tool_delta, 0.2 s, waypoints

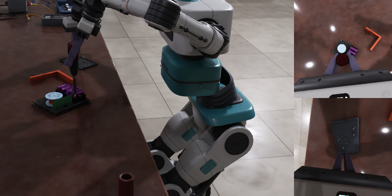R -290 718 2027, -14 96 24, -86 0 -50, 10. L -241 582 1545, -42 91 2, 4 -1 100, 37. Base. Camera 758, 2 42 91, 100 -4 0

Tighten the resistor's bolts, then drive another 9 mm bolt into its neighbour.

R501500507499500495501 L499500503500500500488
